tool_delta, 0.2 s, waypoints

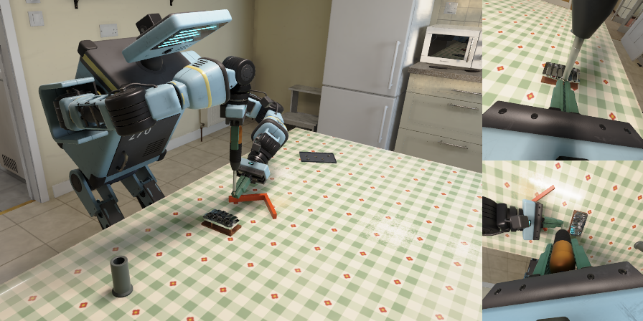R -4 419 1047, -1 100 0, -11 0 -99, 34. L 2 593 1058, -47 47 -75, -85 0 53, 2. Base. Camera 1429, 1 41 91, 100 -3 0

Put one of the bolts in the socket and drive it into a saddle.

R500501499500500500466 L503500498500499499499 B500500500
